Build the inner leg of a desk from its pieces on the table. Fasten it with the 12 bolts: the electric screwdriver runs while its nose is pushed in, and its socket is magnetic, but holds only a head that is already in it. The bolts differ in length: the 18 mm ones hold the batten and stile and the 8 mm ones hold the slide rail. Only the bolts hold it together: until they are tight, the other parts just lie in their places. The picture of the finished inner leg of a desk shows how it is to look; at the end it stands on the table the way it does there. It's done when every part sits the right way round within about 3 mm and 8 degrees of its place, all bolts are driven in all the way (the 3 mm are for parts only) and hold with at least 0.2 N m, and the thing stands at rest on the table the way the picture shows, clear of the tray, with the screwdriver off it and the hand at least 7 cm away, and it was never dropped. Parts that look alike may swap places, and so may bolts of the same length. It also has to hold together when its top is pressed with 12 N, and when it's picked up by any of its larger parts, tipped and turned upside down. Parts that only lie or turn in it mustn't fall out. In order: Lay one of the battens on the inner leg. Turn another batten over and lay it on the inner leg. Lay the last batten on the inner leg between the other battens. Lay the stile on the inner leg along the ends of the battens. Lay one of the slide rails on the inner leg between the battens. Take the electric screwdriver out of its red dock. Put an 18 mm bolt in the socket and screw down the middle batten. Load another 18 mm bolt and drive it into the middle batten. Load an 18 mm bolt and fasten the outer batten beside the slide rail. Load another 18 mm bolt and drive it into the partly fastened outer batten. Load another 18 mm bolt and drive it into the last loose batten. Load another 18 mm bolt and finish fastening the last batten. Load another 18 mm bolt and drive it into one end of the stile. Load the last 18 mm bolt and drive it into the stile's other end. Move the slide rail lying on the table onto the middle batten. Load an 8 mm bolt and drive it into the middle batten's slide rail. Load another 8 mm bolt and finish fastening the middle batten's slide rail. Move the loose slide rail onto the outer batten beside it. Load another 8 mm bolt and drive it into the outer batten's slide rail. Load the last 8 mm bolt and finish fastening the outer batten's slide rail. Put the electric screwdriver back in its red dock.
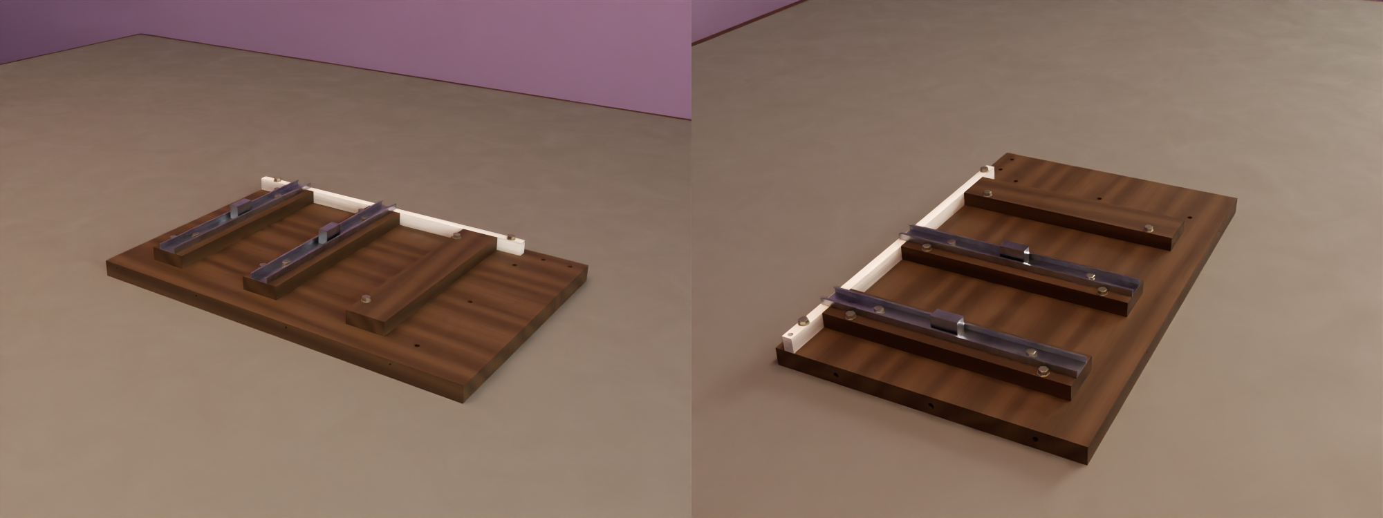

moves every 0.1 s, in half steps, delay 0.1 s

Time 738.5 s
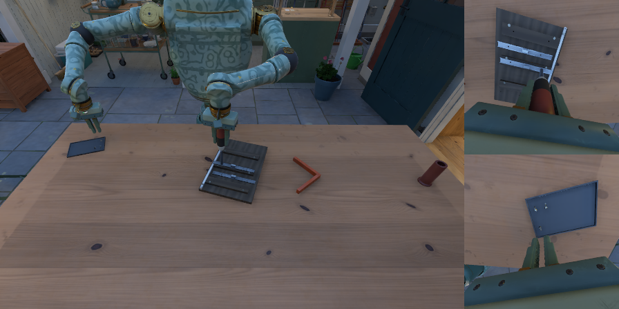C544 R350663454500600500405500468011e339580520 L492640410500600500404500528031e549582455

L497498501
L500498500500496500500
L500500500499494502500
L500498500499494502500
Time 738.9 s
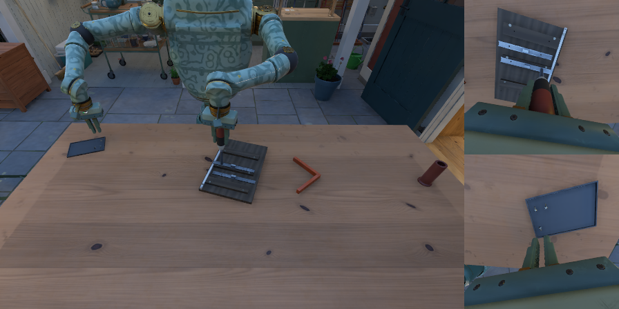C544 R350663454500600500405500468011e339580520 L492639410500600500403500525031e549582455

L500496500
L500492500500498500500
L500490500
L500490500497498501500
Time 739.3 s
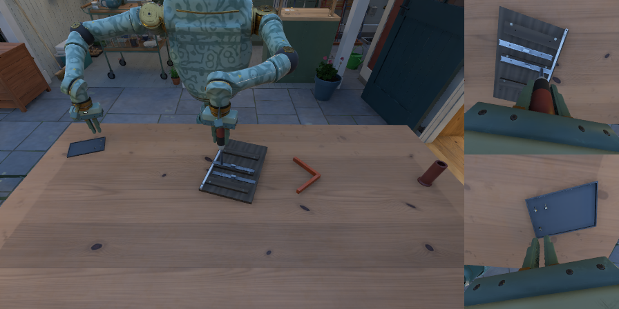C544 R350663454500600500405500468011e339580520 L492638409500600500403500523031e549581454

hold
L501498503500500500500
hold
hold
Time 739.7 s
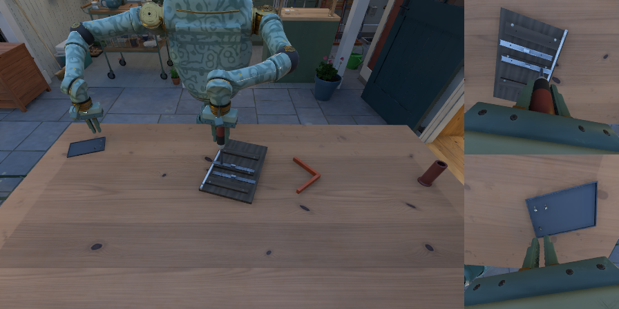C544 R350663454500600500405500468011e339580520 L492638410500600500403500523031e549581455

L500498500
hold
hold
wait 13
R499508502500498500503
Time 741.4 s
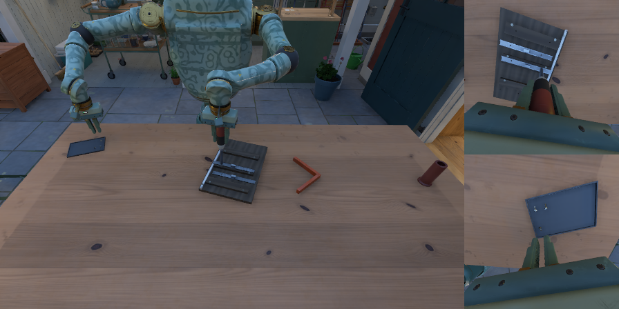C544 R350663454500600500405500468011e339580520 L492638409500600500403500523031e549581455

R498522503500494500500
R498534503500494500496
R497542501498494499500
R497540501498494499500
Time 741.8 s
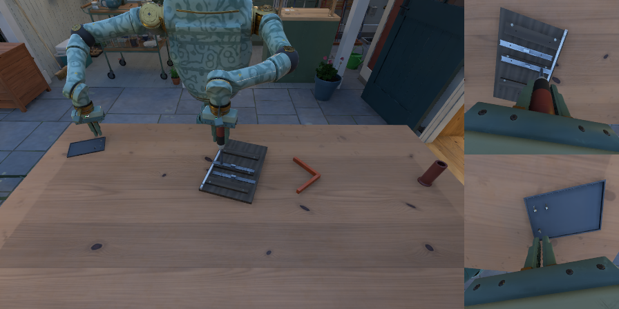C544 R349670454500600500407501464006e340583518 L492638409500600500403500523031e549581455

R500528500
R501514498
R500506500
R500504500
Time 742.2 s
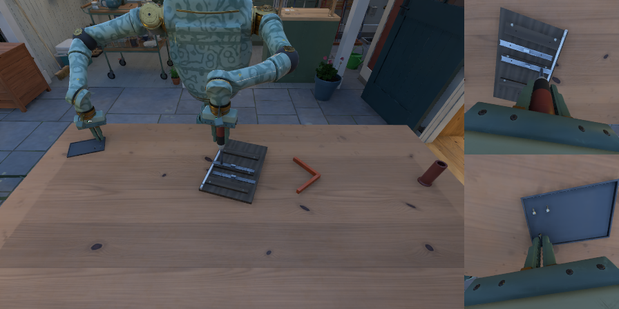C544 R349674454501600500407501462006e341585517 L492638409500600500403500523031e549581455

hold
hold
hold
hold
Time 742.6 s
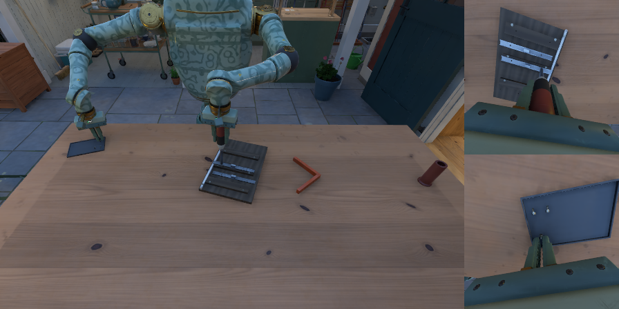C544 R349674454501600500407501462006e341585517 L492638410500600500403500523031e549581455

hold
R503498499
hold
R501496498
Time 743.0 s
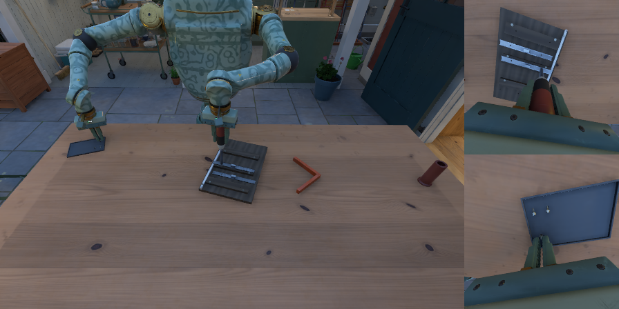C544 R350674454501600500407500462006e341585517 L492638409500600500403500523031e549581455

hold
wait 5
R501500503
R501502503
hold
